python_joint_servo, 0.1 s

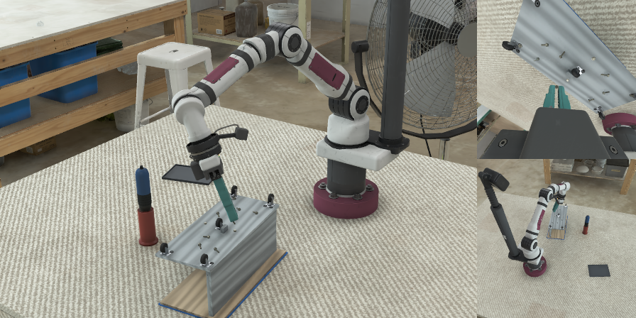R joints 11 43 71 -6 91 3, 466 -7 176, -8 36 -93, -74 -64 -18, 6. Camera 1475 824 887, -71 -57 -41, -61 79 -3
arm.servo_j([0.193, 0.753, 1.236, -0.112, 1.584, 0.048])
arm.gripper.move(0.006)

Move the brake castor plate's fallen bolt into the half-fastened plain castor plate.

arm.servo_j([0.063, 0.794, 1.109, -0.264, 1.487, 0.084])
arm.gripper.move(0.003)
